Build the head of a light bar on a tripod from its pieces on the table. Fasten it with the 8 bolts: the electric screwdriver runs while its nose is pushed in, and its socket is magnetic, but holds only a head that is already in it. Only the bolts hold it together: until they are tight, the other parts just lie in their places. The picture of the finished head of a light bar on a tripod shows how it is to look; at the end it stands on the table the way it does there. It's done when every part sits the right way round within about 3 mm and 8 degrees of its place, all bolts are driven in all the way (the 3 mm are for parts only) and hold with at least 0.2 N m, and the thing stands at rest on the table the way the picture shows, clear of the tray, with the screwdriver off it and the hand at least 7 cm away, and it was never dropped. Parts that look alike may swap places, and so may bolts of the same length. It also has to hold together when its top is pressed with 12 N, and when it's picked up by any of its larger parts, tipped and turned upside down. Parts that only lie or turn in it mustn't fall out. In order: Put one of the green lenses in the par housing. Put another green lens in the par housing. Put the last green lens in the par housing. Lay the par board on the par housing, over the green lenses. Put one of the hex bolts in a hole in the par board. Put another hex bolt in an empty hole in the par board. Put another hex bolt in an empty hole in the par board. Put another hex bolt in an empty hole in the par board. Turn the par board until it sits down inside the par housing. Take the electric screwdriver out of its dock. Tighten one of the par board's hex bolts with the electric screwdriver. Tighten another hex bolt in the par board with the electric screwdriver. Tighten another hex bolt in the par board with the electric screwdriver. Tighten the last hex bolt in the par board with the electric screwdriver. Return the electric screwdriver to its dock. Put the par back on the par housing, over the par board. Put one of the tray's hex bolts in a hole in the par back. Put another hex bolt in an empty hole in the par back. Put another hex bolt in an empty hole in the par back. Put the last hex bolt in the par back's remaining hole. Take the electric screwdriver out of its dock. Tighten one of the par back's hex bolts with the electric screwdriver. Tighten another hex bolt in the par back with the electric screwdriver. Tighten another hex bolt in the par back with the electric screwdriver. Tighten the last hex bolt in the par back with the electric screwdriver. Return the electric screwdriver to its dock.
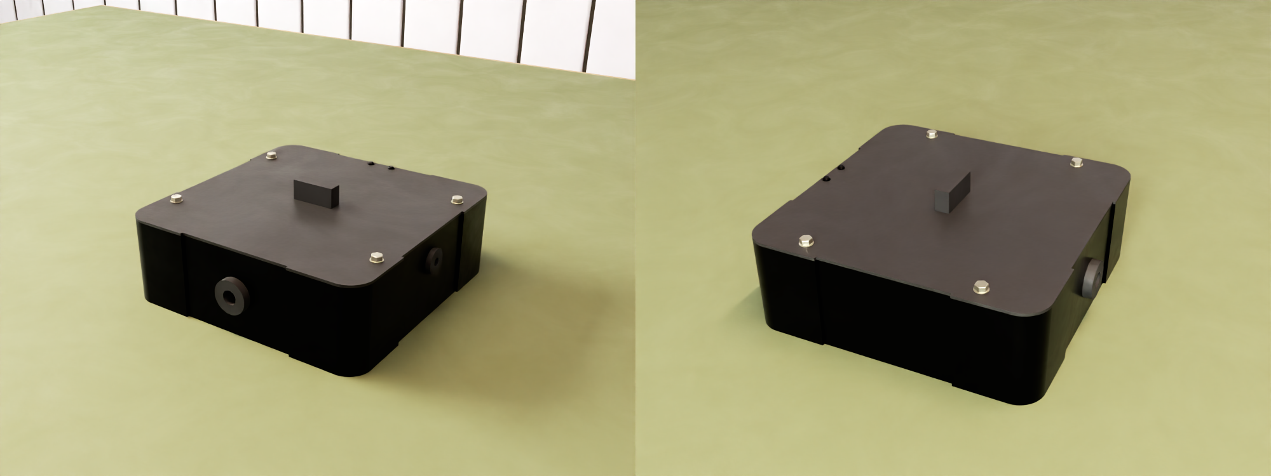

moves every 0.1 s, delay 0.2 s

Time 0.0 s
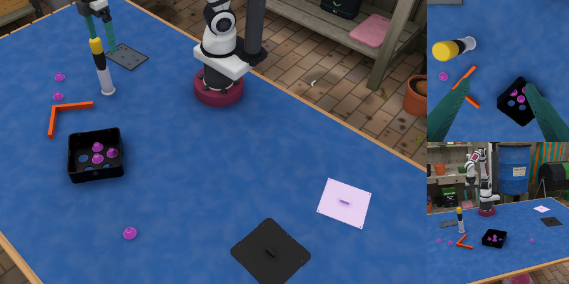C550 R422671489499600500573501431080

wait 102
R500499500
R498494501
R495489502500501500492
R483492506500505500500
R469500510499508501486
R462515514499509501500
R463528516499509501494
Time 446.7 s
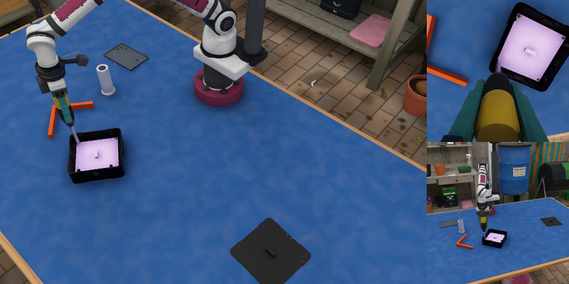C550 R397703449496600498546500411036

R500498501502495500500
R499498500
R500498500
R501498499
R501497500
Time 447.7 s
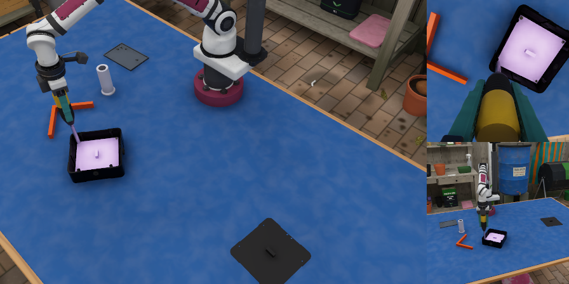C550 R398701449496600499550501413036

R500499498
R502498498
hold
R500498501
hold
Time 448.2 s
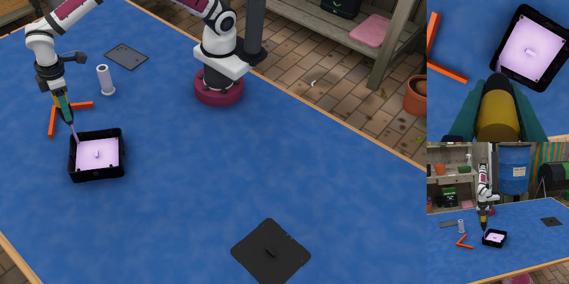C550 R397701449496600499550501413036

hold
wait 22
R500498500
R500492500
R499485501
R499478505500503500500
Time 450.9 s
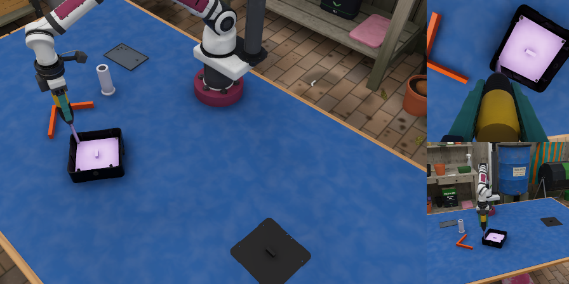C550 R397700449496600499550501413036

R499476511500507500500
R499480520500513500500
R499486528500518500500
R501490535500523500500
R502491540500526500500
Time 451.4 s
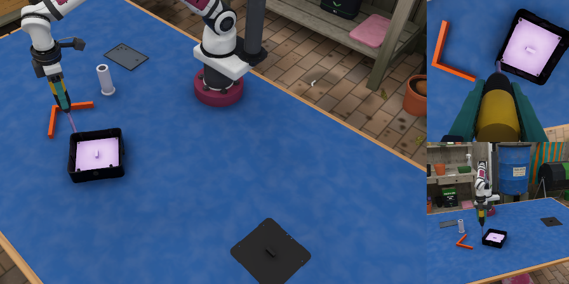C550 R397691453495600499542501409036

R504490543500529499500
R505489545501531499500
R508488546501532499500
R509487547501533500500
R509487546501533500500
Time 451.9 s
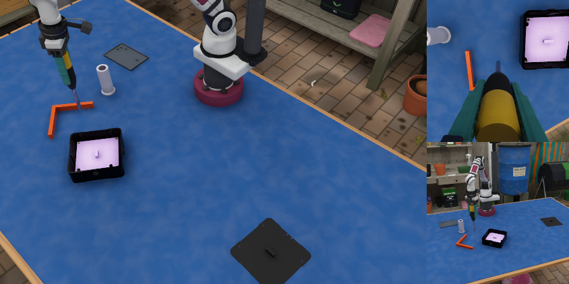C550 R399686473496600500496500400036

R508489545501532499500
R508490542501530499500
R509491539501528500500
R510493533501525500500
R510495529501522499500
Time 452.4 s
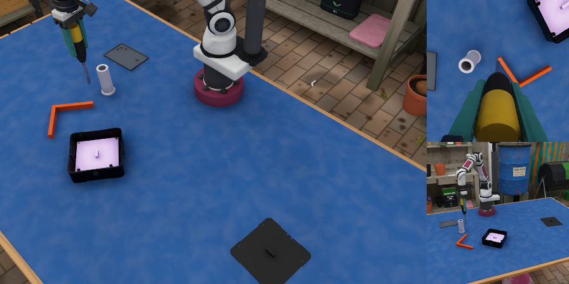C550 R403681495497600502444500417036

R510498524501519499500
R510500520500517500500
R508502514500512500500
R505503509501507500500
R502503504501504499500
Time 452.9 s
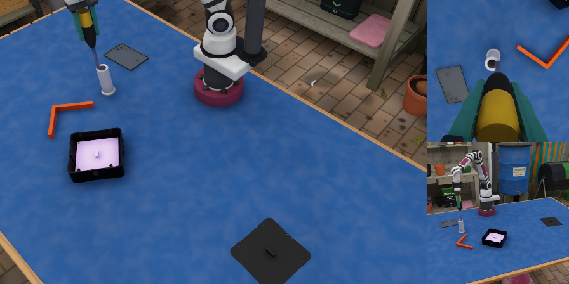C550 R408679509498600503417500444036

hold
R500499500500500500500
hold
hold
hold
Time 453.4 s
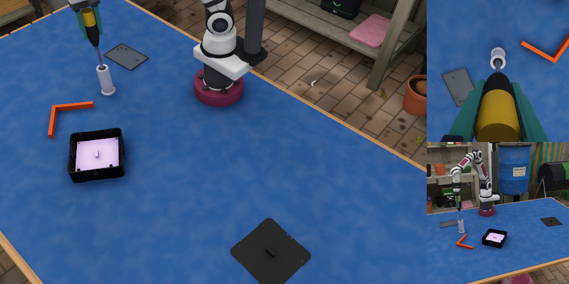C550 R409680511499600504413501450036

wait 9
R500501500
R499506501
R499512502
R499519502
R500524502
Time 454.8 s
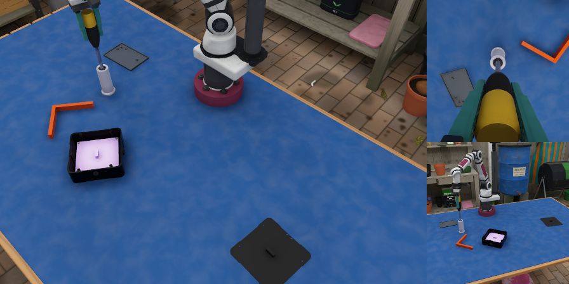C550 R409682512499600504414501450036

R500527502
R500527501
R501528501
R501526500
R501523500
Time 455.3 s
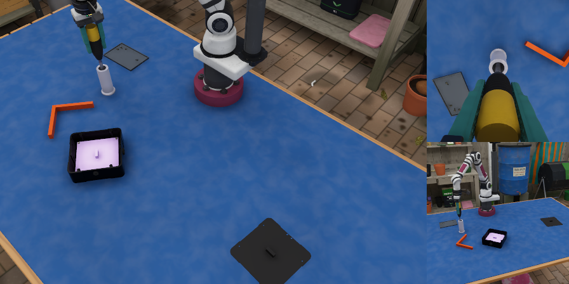C550 R409696512499600504414501450036

R500517500
R500509500
hold
hold
hold
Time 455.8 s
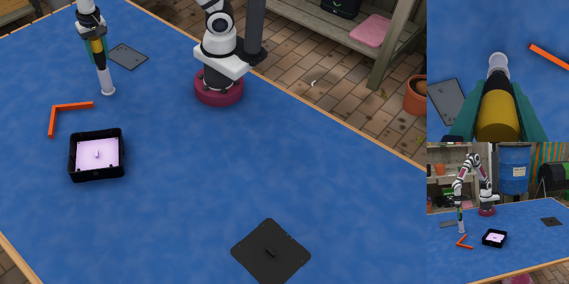C550 R409705512499600504413501450036

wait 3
R499500501
R499501501
R499502501
R500499500500500500500
R500498501
hold
hold
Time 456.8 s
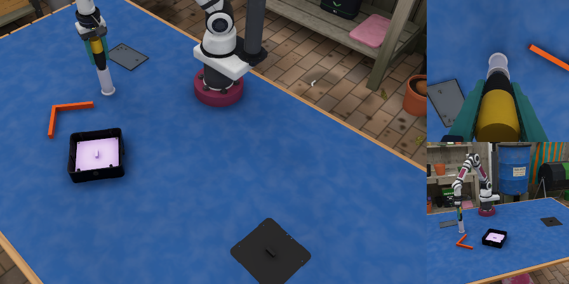C550 R409705512499600503413501450036

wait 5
R499499501501500501514
hold
hold
hold
hold
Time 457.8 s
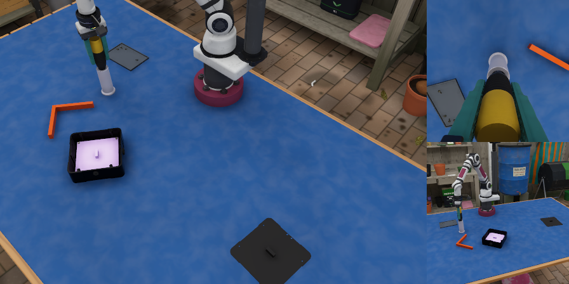C550 R409705512498600504413500450044

hold
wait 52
R500498500
R500490500
R500481501
R500472500
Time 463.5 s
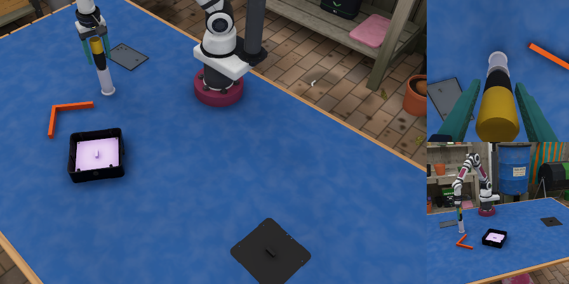C550 R409704512498600504413500450050

R500466499
R499463500
R499463500
R499463497500498499500
R498466490500495499497
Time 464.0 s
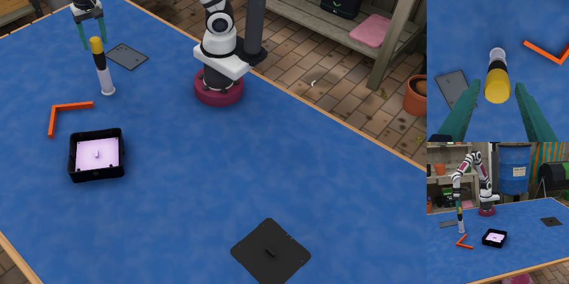C550 R409688512498600504413500450050

R496477476501488500507
R495490462501480501500
R499503452501475501500
R505511448501474501496
R509515446500474501500
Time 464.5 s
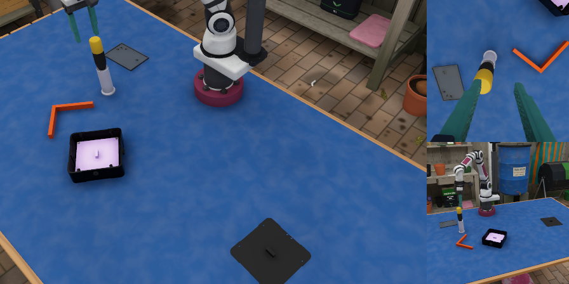C550 R407677502496600505425501433047

R511516446500474501494
R512516447500474501500
R513515447499473502500
R513515447499473502500
R513515446499474501495
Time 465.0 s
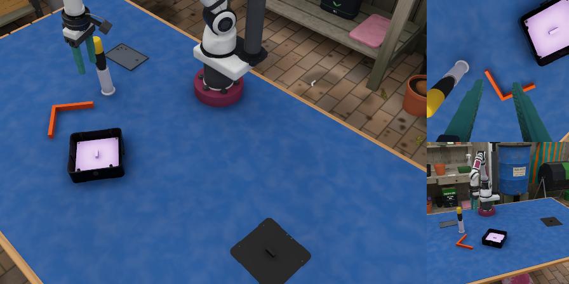C550 R412684475492600505462502407041

R513515445499474501500
R514515445499474501500
R514516445498474502500
R514517446498474501496
R513516446498474501500
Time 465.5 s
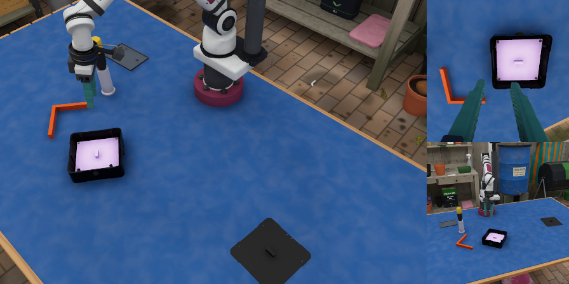C550 R418691449488599501507502400036

R515515446498473501500
R519515447498473502500
R525515450498474502497
R531514455497474501500
R536513460497474501500
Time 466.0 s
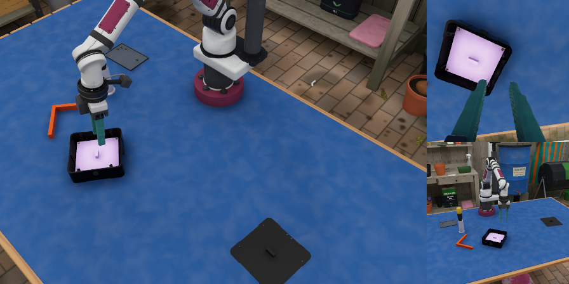C550 R425698425487599495546502411032

R542513465497476501500
R547512469498477501500
R549512471498477500500
R549513471498477500503
R549513471498478500500
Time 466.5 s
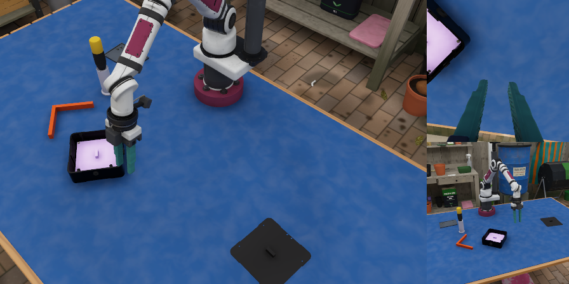C550 R446705404488598487581502442029

R548512472498478500500
R548512473498478499496
R549511473498478499495
R550511472498478499500
R551511472498478499500
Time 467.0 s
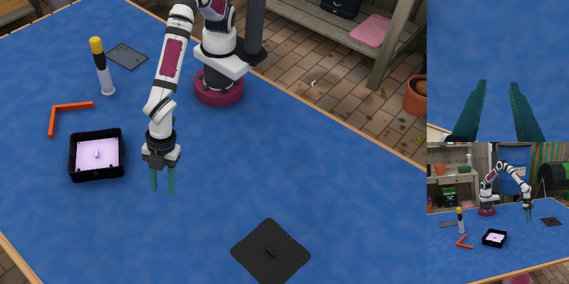C550 R470711390494598481597501476031

R550512473498478499500
R550513473498478499500
R550513474498477499500
R550513474497477499503
R551512473497478499500
